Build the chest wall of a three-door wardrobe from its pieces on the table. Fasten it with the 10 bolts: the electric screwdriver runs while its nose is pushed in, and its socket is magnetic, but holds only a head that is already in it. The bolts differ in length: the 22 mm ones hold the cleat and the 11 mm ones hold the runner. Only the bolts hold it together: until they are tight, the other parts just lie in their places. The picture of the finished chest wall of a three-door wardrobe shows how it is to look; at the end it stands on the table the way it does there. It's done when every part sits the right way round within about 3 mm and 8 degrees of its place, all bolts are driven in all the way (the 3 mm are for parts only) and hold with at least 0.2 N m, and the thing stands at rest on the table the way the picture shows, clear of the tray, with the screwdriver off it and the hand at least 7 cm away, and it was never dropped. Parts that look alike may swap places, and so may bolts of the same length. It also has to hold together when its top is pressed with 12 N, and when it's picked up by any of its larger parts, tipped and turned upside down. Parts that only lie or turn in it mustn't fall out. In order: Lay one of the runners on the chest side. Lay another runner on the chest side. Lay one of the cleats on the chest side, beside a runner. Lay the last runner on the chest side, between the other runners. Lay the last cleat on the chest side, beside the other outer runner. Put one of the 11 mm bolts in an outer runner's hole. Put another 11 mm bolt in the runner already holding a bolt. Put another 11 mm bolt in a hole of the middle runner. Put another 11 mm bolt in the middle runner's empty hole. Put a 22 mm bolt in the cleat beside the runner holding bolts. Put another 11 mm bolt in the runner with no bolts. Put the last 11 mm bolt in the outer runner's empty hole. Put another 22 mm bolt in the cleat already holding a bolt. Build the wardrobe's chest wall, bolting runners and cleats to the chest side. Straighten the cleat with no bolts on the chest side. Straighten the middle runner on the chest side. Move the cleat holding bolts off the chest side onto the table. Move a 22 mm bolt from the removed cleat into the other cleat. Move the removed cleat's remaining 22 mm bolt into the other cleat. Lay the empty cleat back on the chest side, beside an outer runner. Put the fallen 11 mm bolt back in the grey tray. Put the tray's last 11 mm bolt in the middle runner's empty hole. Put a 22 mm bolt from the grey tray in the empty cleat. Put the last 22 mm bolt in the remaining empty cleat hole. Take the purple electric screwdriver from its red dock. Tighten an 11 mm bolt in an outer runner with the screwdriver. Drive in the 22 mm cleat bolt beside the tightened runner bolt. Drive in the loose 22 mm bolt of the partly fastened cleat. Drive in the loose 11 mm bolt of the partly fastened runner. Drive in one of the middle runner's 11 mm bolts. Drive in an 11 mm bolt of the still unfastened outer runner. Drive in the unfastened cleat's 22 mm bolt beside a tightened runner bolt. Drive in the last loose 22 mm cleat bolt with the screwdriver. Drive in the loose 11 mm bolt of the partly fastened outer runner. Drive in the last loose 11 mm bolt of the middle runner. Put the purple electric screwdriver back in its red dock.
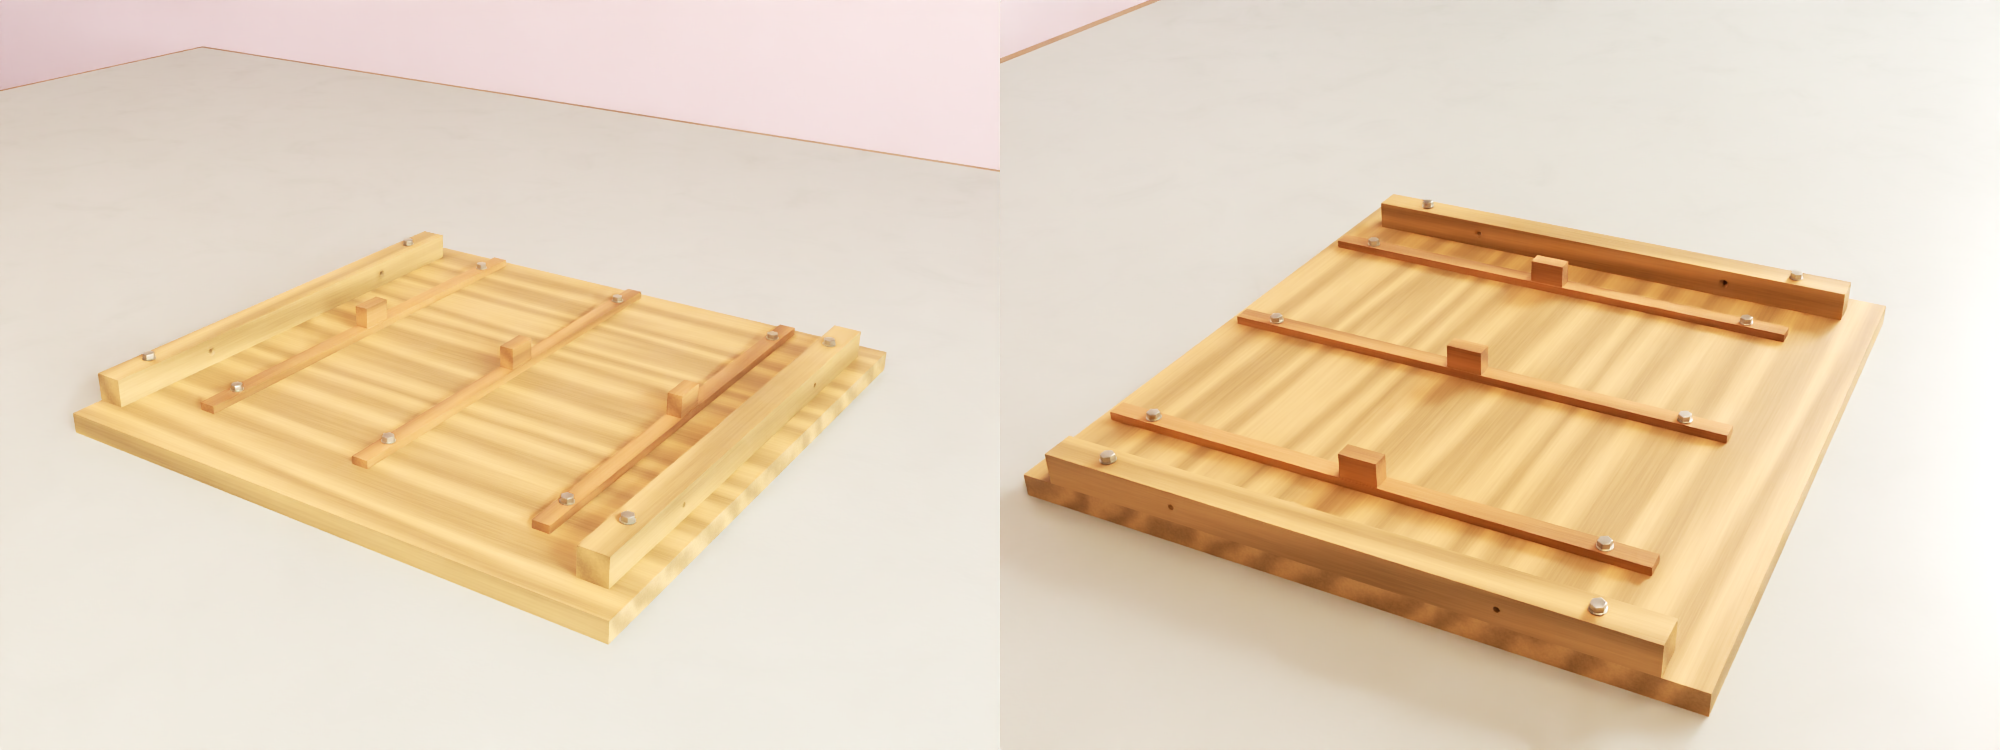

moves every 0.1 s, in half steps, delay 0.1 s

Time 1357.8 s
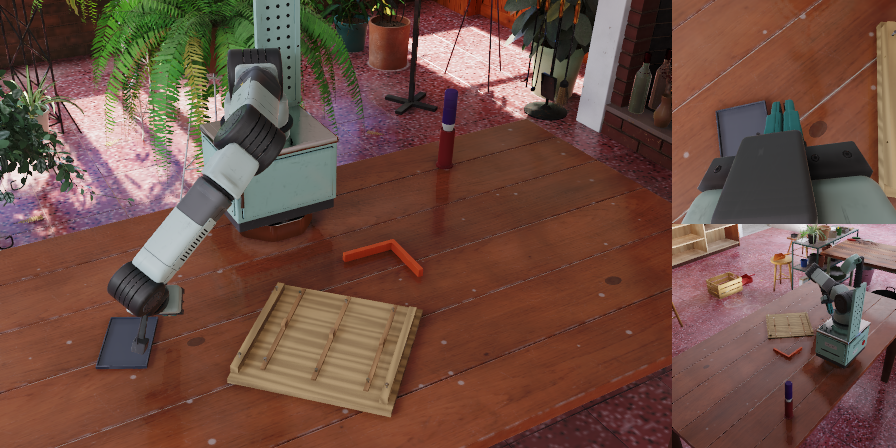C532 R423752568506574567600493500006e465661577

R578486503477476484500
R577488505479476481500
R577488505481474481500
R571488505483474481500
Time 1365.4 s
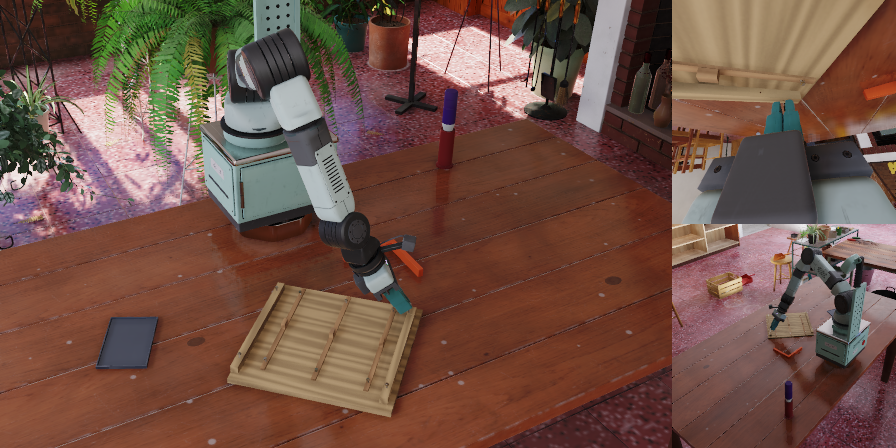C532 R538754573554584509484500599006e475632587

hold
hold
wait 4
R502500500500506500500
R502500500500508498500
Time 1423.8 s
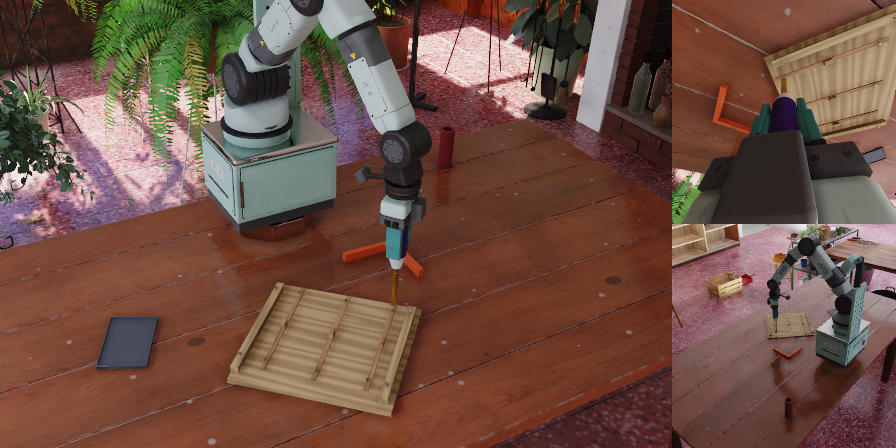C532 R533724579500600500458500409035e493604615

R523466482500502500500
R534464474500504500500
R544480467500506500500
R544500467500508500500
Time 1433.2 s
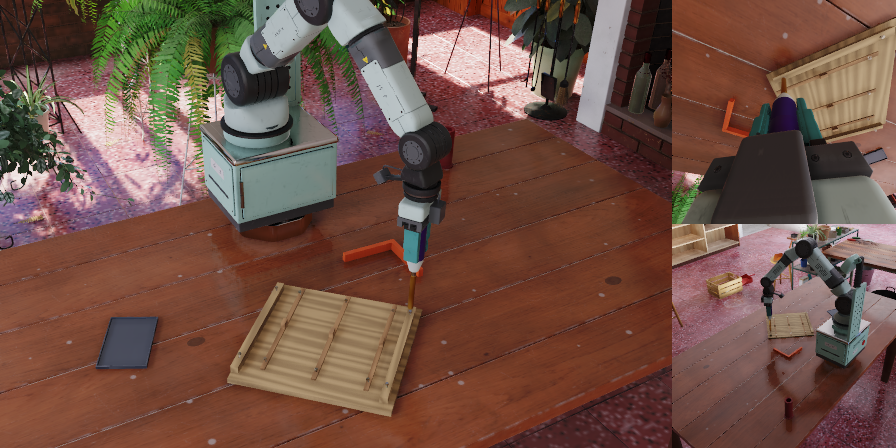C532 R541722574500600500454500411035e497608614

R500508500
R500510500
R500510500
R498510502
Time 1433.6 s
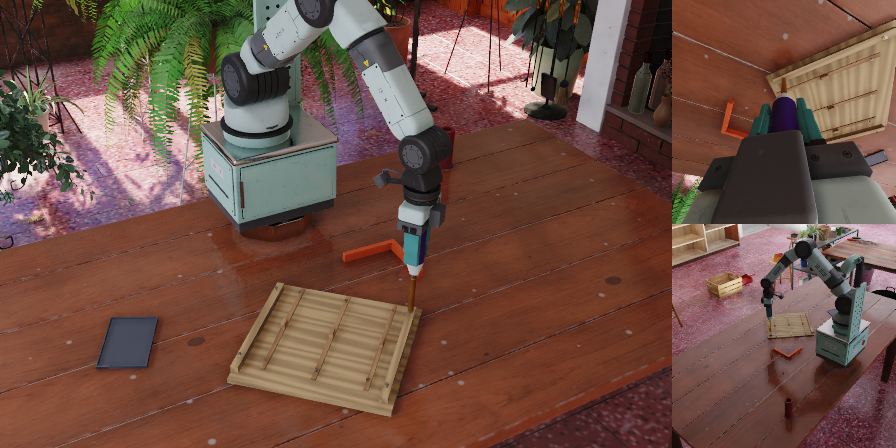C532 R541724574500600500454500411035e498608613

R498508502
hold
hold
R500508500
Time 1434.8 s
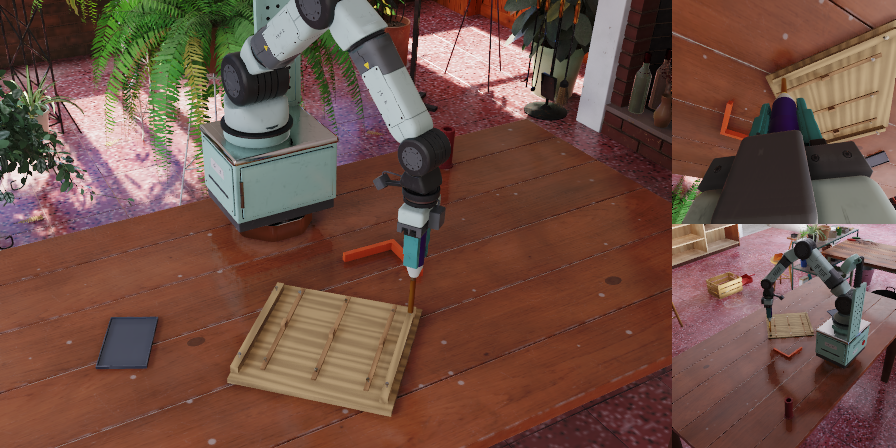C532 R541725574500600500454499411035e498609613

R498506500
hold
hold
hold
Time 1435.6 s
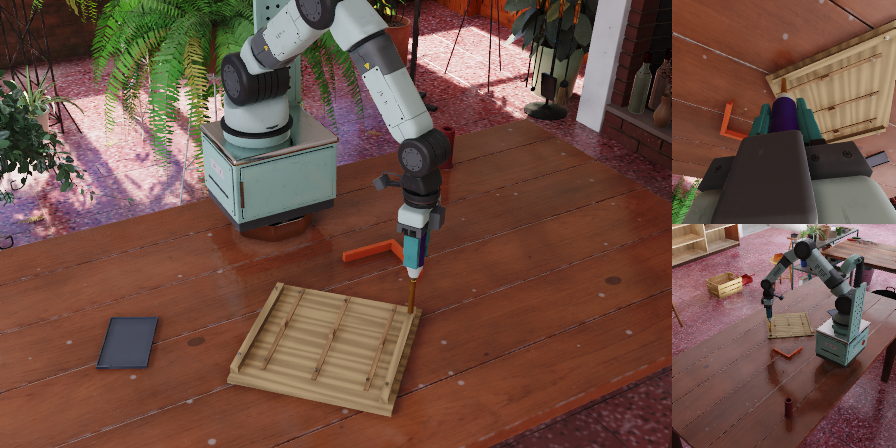C532 R541726574500600499454499411035e498609613

R500508500
hold
hold
hold
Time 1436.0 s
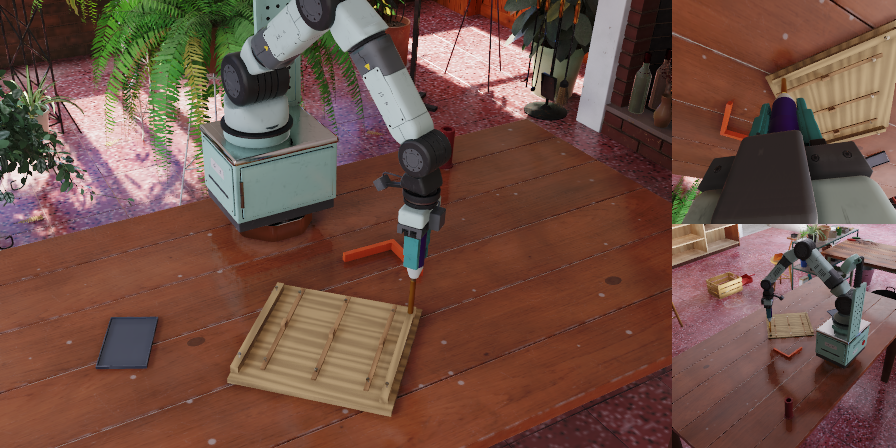C532 R541726574500600500454499411035e498609612

R498508500
hold
hold
hold
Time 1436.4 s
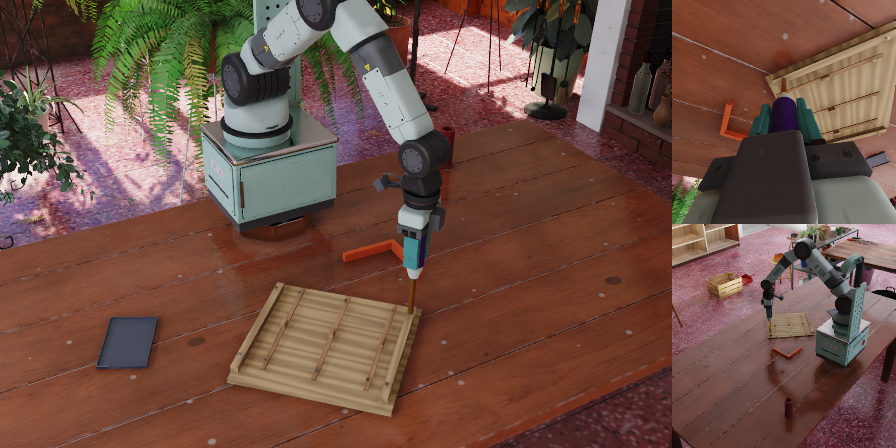C532 R541726574500600500454500411035e498610612

hold
R500508502
hold
hold
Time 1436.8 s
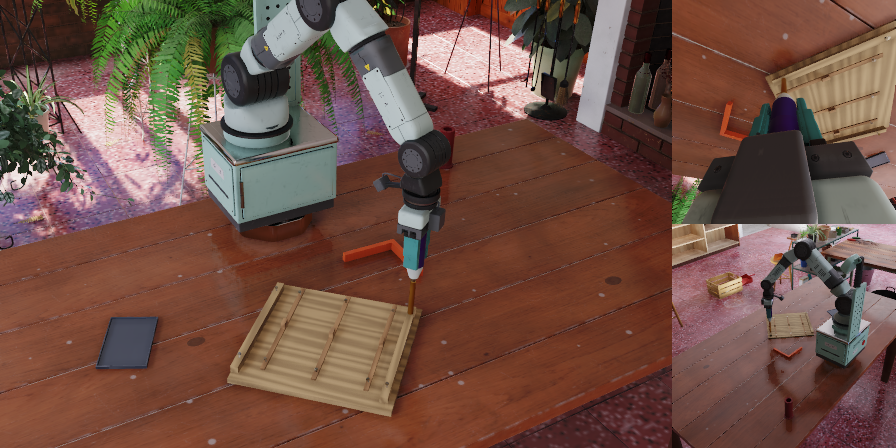C532 R541726574500600500454499411035e498610612

hold
R498508500
hold
hold
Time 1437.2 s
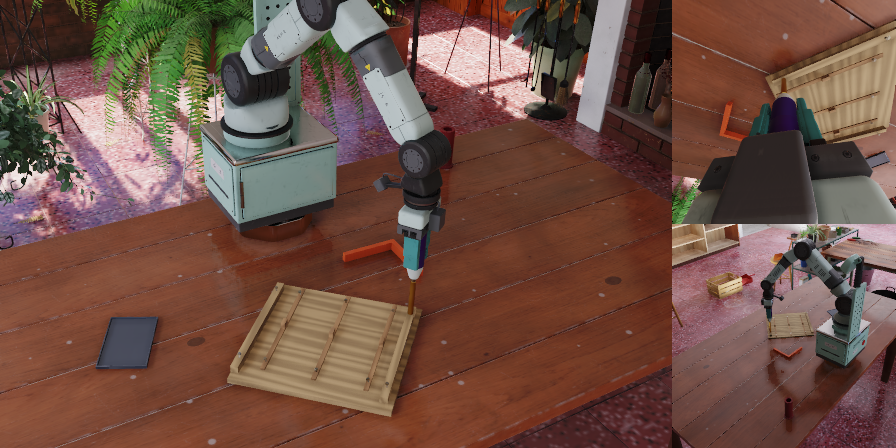C532 R541727574500600499454499411035e499610612

hold
hold
hold
hold
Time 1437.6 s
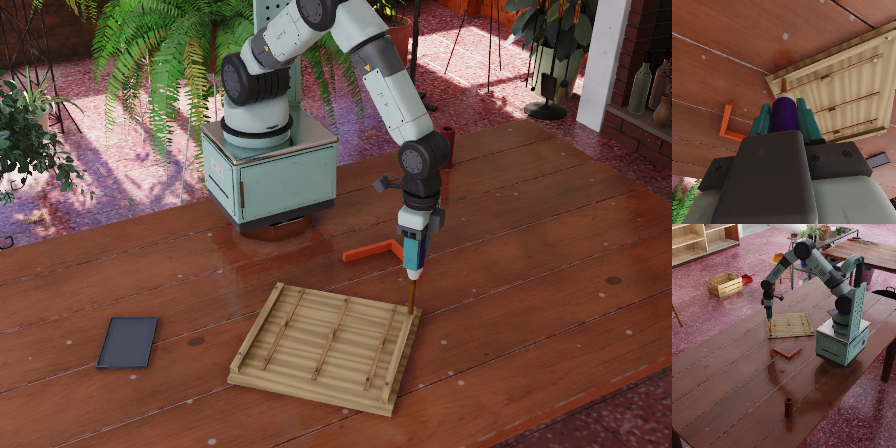C532 R541727574500600499454499411035e498610612

hold
hold
hold
hold
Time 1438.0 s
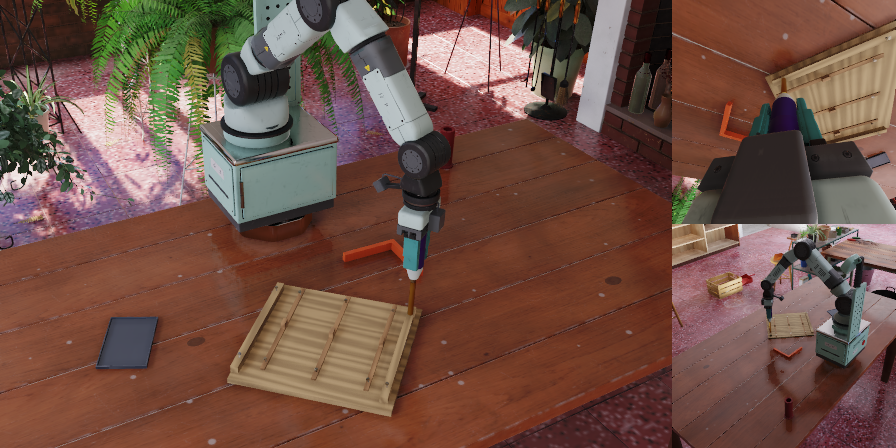C532 R541727574500600499454499411035e498610612

hold
R500508500
hold
hold
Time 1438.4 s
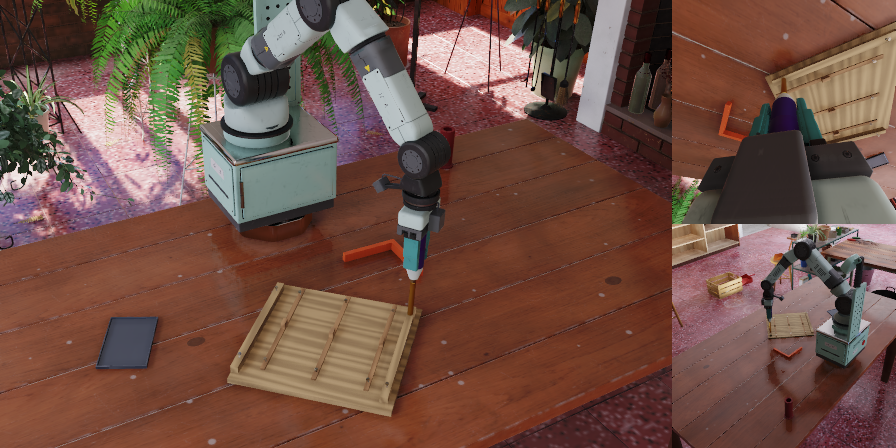C532 R541727574500600500455499411035e498610612

hold
hold
R498508502
hold
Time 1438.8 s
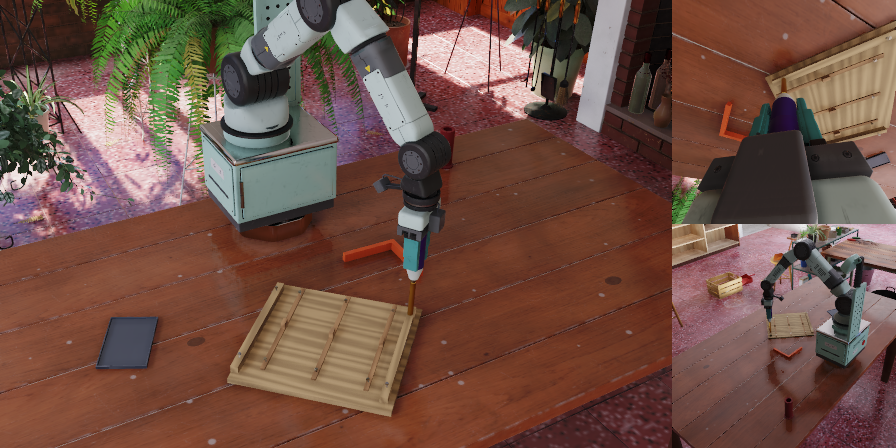C532 R541727574500600500454499411035e499610612

hold
hold
hold
hold
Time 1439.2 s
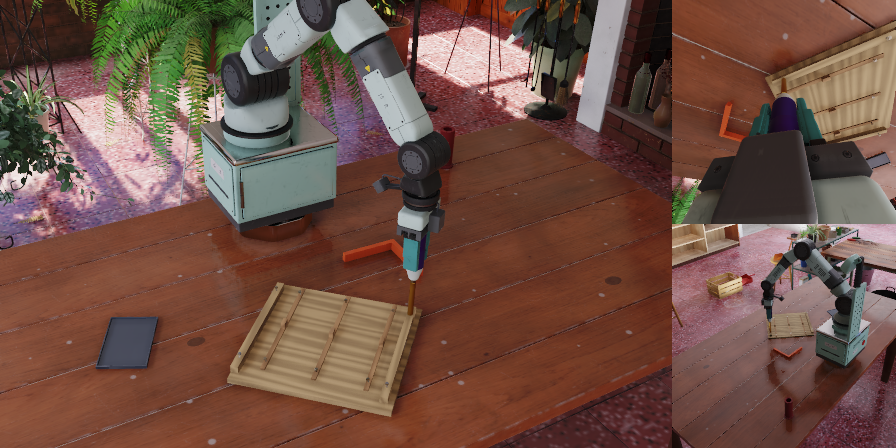C532 R541727574500600499454499411035e499610612

hold
hold
hold
hold
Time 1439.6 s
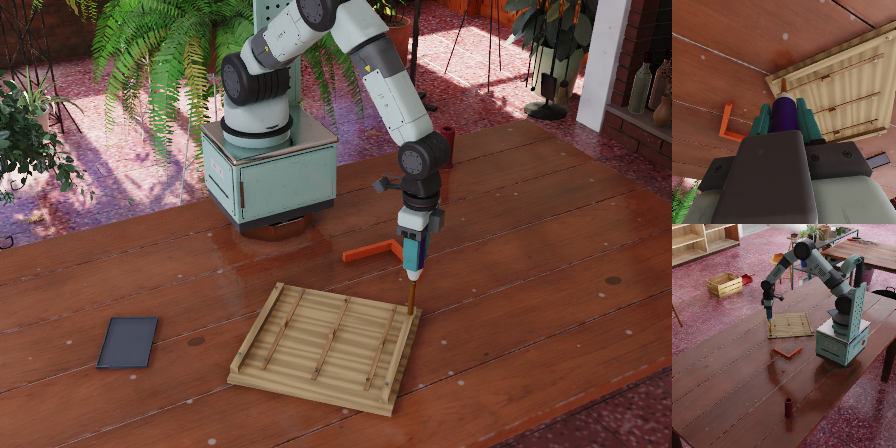C532 R541727574500600499454499411035e499610612

R500506500
R498502502
R498496502
R498496502
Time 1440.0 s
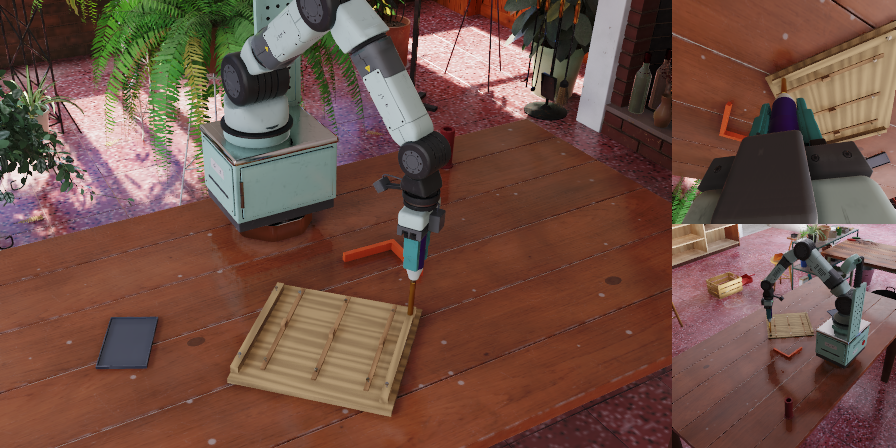C532 R541727574500600499454499411035e499610612

hold
hold
hold
hold
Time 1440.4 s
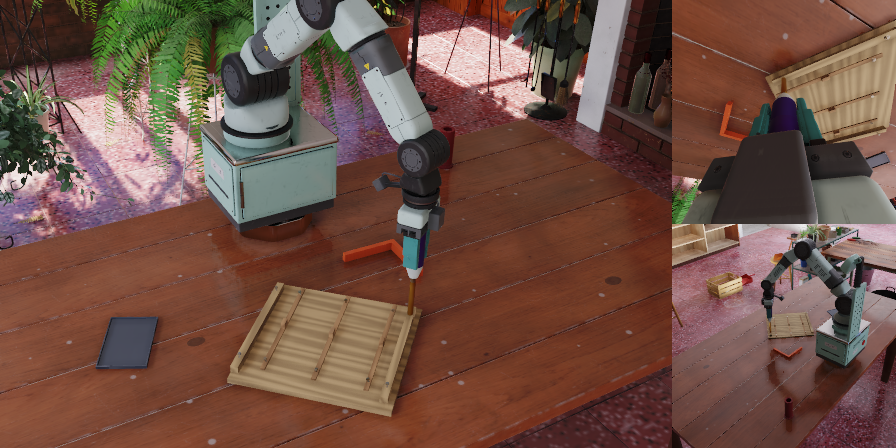C532 R541726574500600499454499411035e498609613

hold
hold
hold
R500508502
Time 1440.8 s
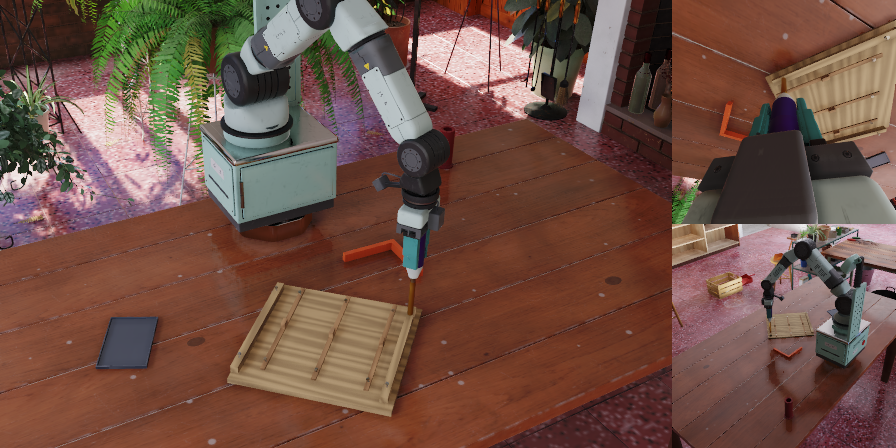C532 R541726574500600499454499411035e498609613

R500510502
hold
hold
R498506500
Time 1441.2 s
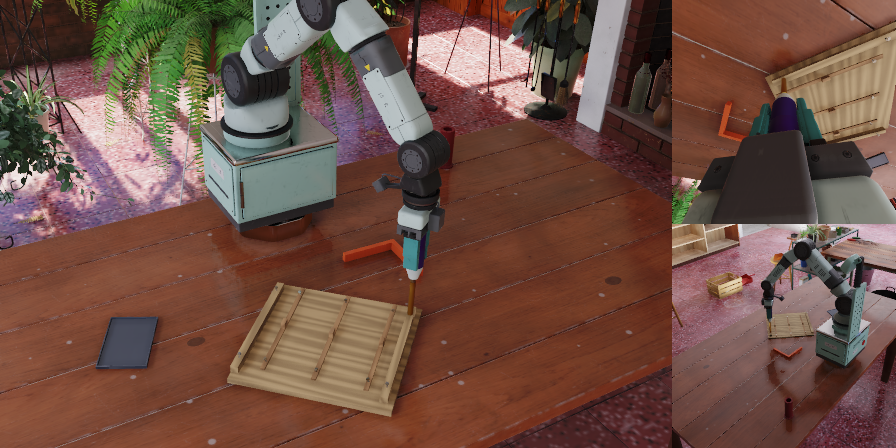C532 R541727574500600499455499411035e498610612

hold
R500508500
hold
hold
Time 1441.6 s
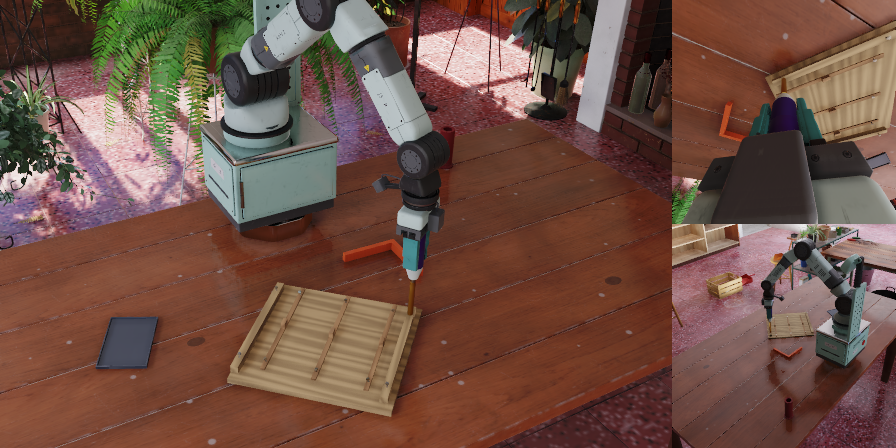C532 R541727574500600499454499411035e498610612

R498506502
hold
hold
hold
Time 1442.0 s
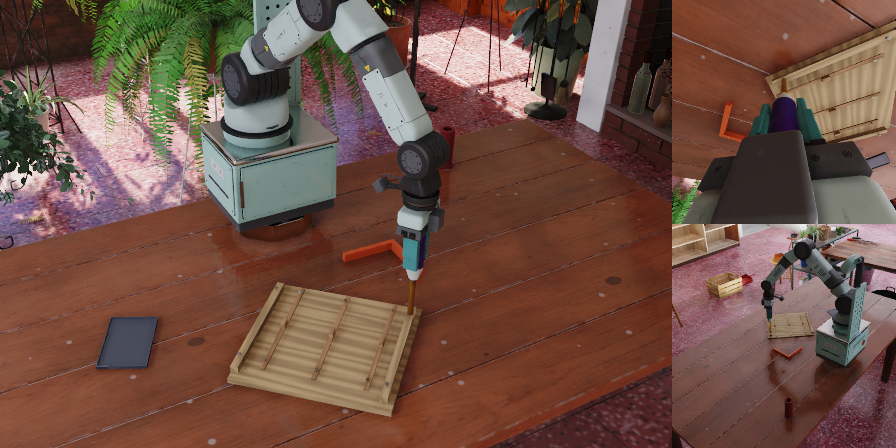C532 R541727574500600499454499411035e498610612

hold
hold
hold
R500500500
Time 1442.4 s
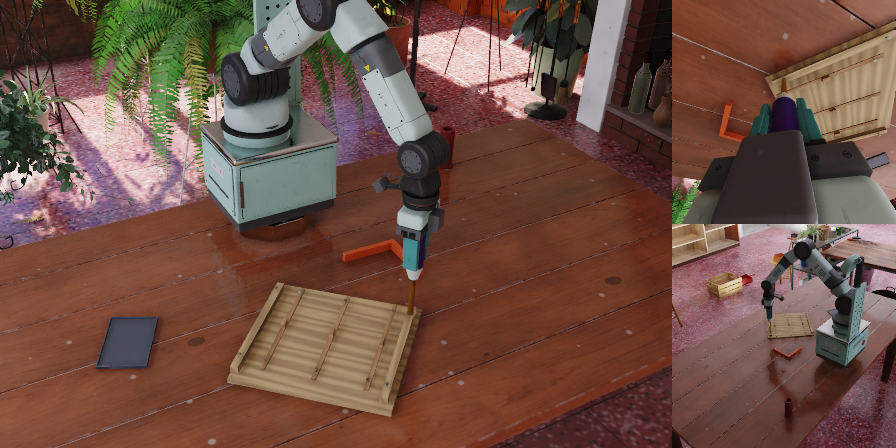C532 R541727574500600499454499411035e498610612

R500496500
R498498502500498500500
R498502502500496500500
R498502502502496500500
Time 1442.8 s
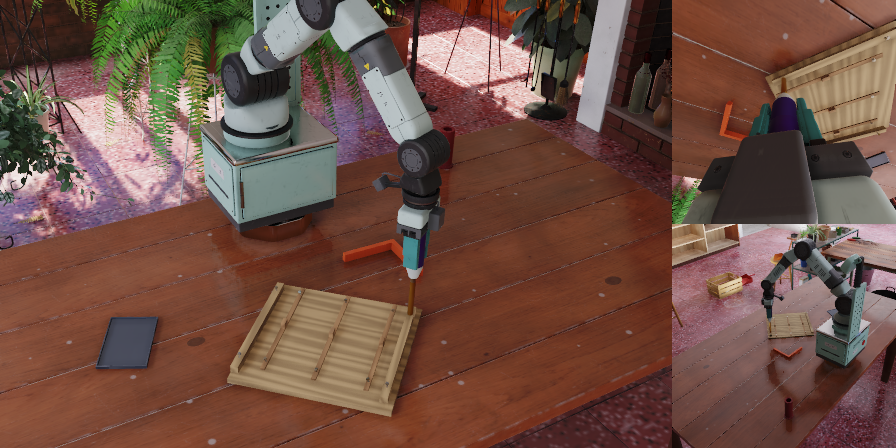C532 R541726574500600499455499411035e498609613

R500502500502496502500
R500502502
hold
hold
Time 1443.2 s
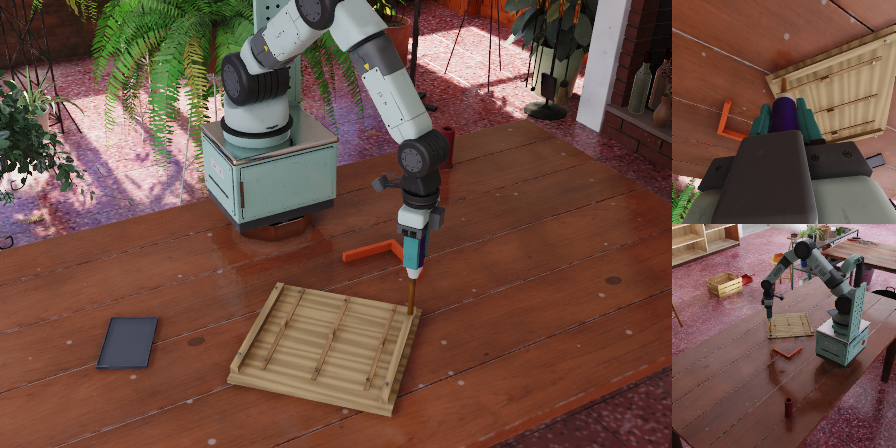C532 R541726574500600499457499410035e498609612

hold
hold
hold
hold
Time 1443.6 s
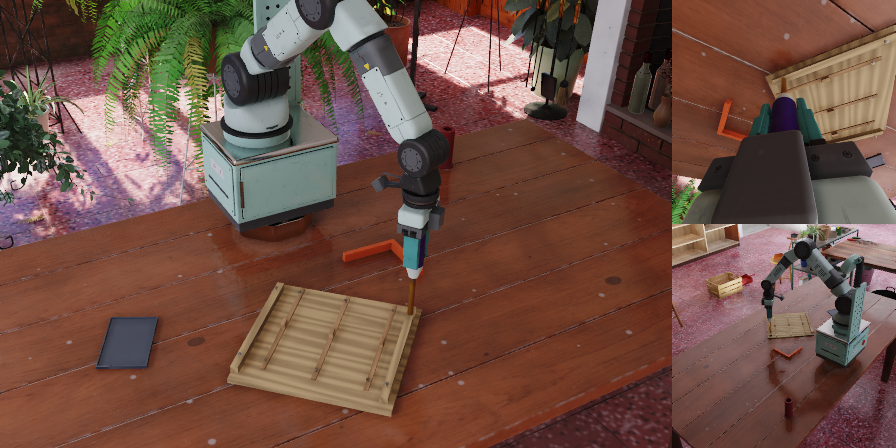C532 R541726574500600499457499410035e498609613

R498494500
R500478500502498500500
R500468498502496500500
R502476498
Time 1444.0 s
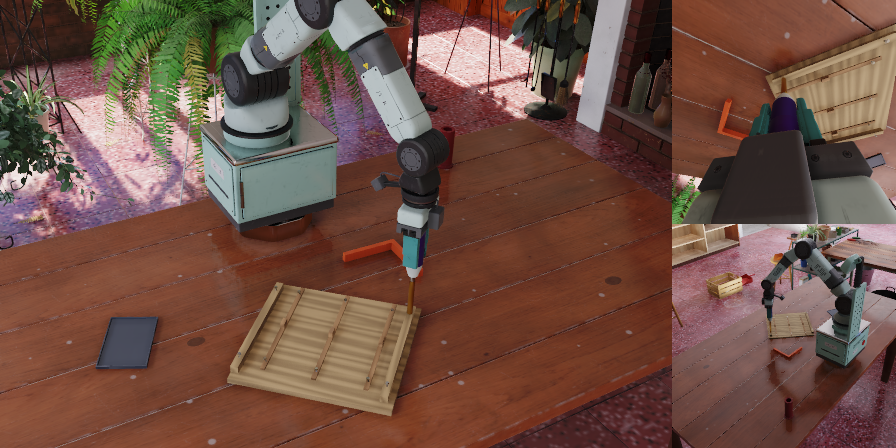C532 R540725574500600500457500410035e497608613

hold
hold
hold
hold
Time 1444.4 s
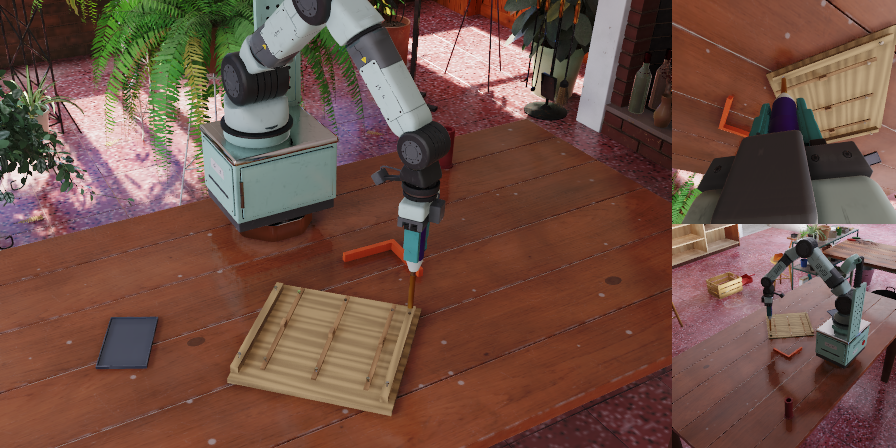C532 R541722574500600500459500409035e496607613

hold
hold
hold
hold
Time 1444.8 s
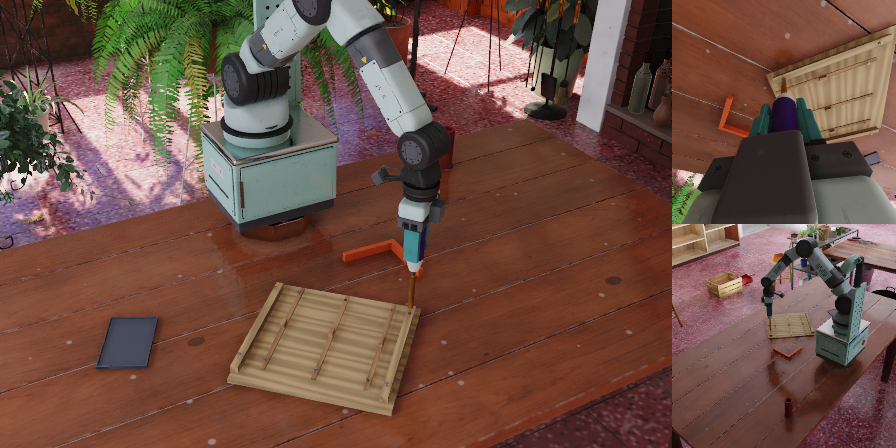C532 R541722574500600500459500409035e496607613

hold
hold
hold
hold
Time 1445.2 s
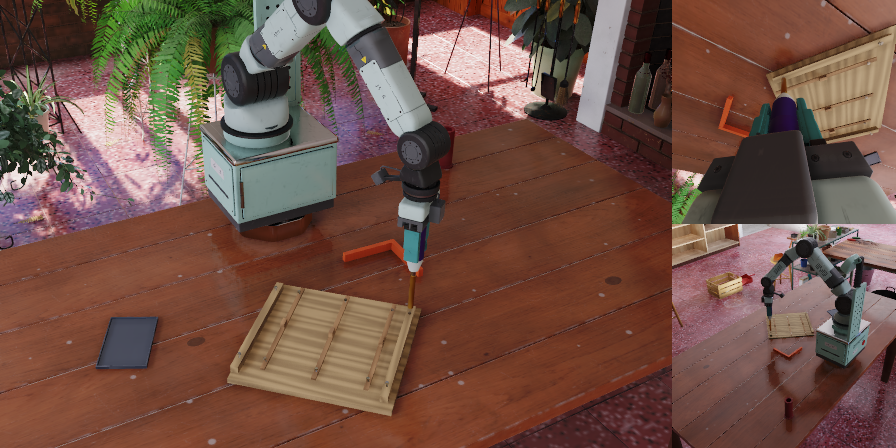C532 R541722574500600500459500409035e496607613

hold
hold
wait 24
R500494498
R497486492
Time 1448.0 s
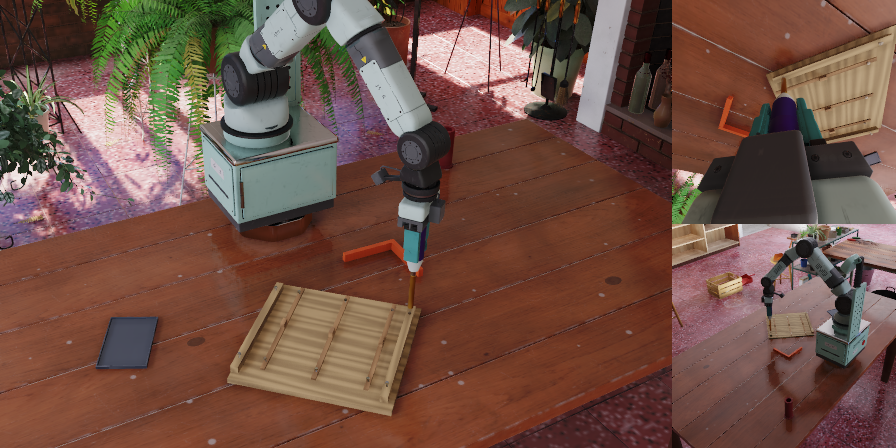C532 R541722574500600500459500409035e496607613

R494480474
R489480451500502500500
R483482425
R481490405498504500500
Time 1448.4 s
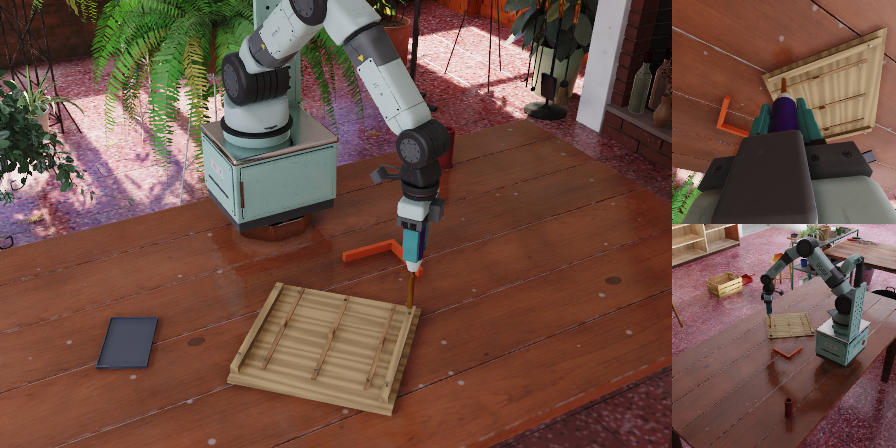C532 R539719569500600500458500409035e494608612

R481498397498504500500
R476498391500504500500
R476498391500504500500
R478502389498504500500
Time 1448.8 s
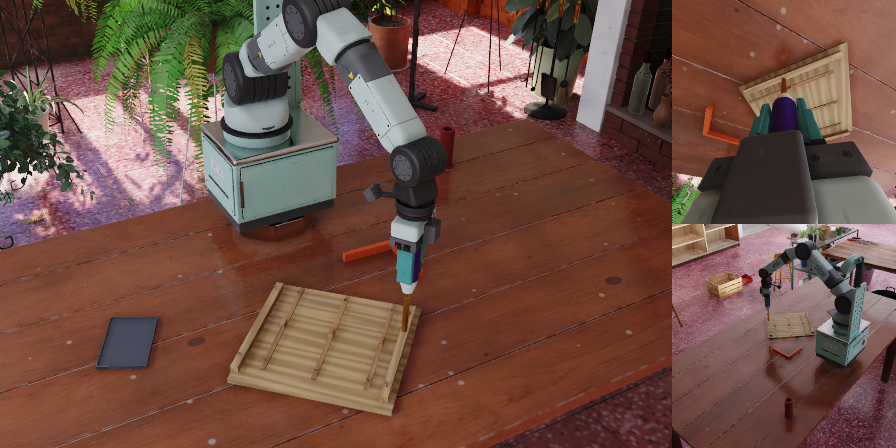C532 R535718548500600500456500410035e492616602

R483506395
R484508409
R487508429
R491504453
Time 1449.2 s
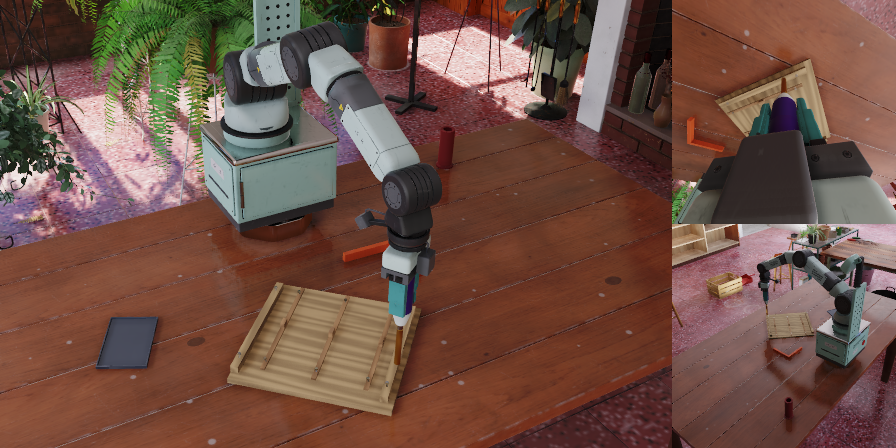C532 R531719527499600500454499411035e491632592

R496500474
R497496488
R500498496500502500500
hold
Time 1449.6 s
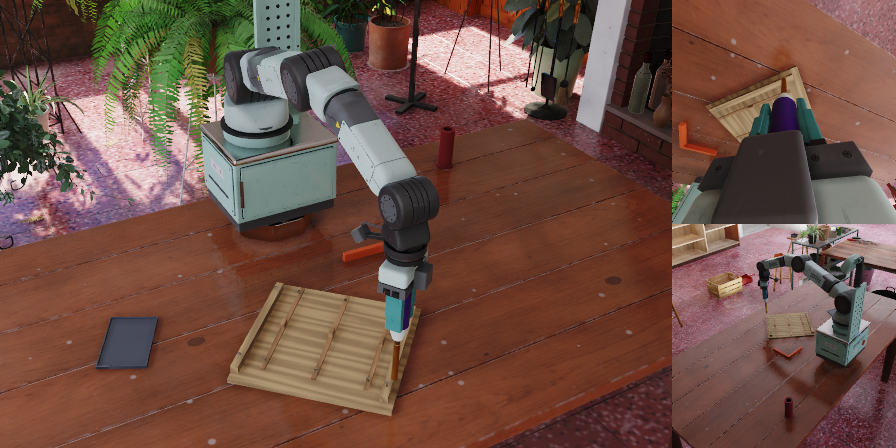C532 R529720520500600499454499411035e491639589

hold
hold
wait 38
R496500504
R491502511
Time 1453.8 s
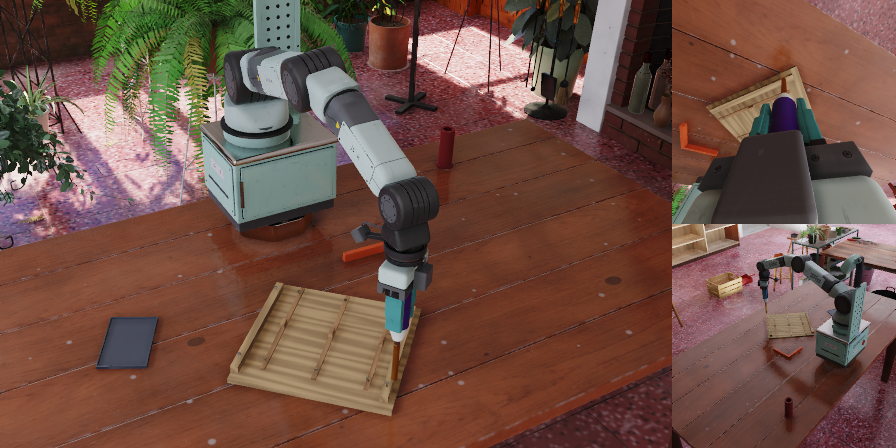C532 R529720520500600499453499412035e492639589

R487506513
R487510513
R491506509
hold
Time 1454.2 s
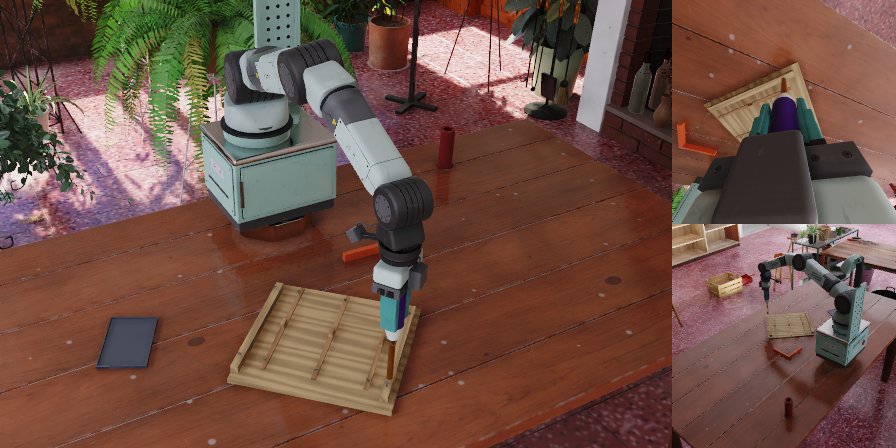C532 R527721522500600499453499412035e490636589

hold
hold
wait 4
R500502500
R500508500
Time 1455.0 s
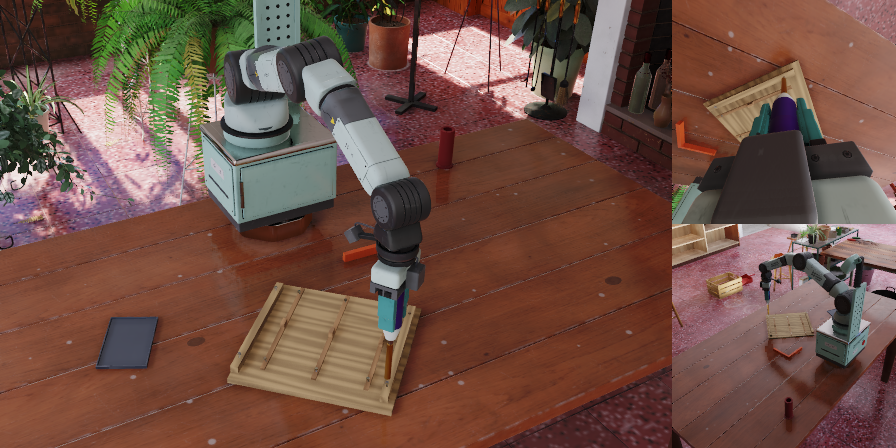C532 R527722522500600499453499412035e490635590

R500512502
R500512500
R500510500
R500510500
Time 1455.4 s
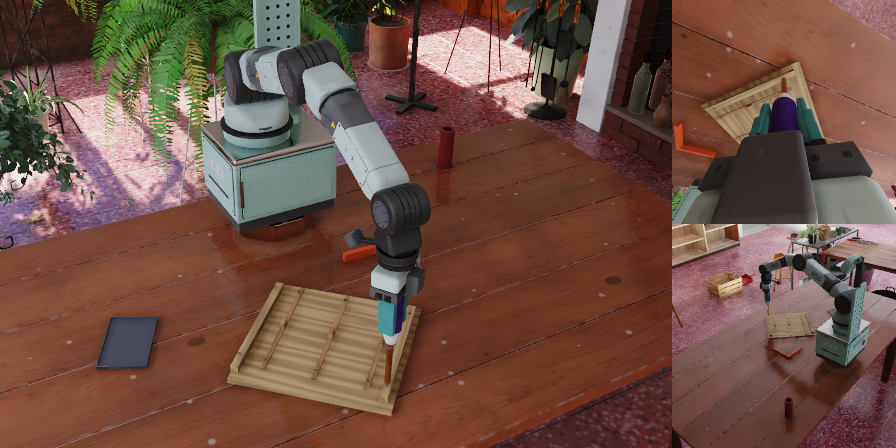C532 R527724522500600499453499412035e490636589

R498512502
hold
hold
hold
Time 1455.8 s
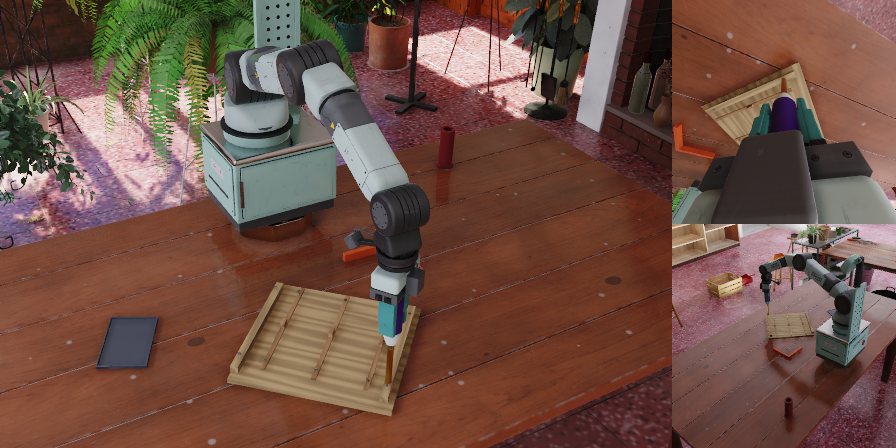C532 R527725522500600499453499411035e490636589

R498510504
hold
R500508502
R500508502
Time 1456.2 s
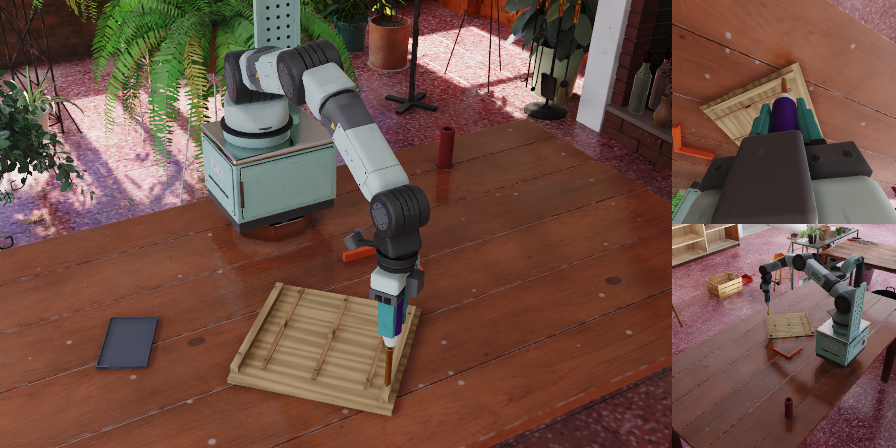C532 R527725522500600498453499412035e490636589

R498510502
hold
hold
R500510502
